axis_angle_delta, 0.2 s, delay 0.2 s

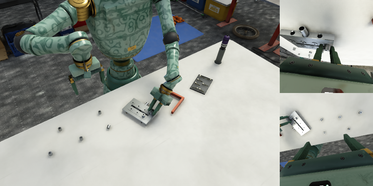R 424 -379 289, 0 0 -100, 0 -100 0, 110. L 531 -115 39, 8 -64 -77, 99 13 0, 24. Base. Camera 1048 -539 911, -56 37 -74, 55 83 0

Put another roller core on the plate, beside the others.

right position: 0.5 -2.2 -3.2; rotation: 0.00 0.02 1.00 5.8; gripper: 3.2
left position: 0.4 0.7 3.8; rotation: 0.61 -0.40 -0.68 1.4
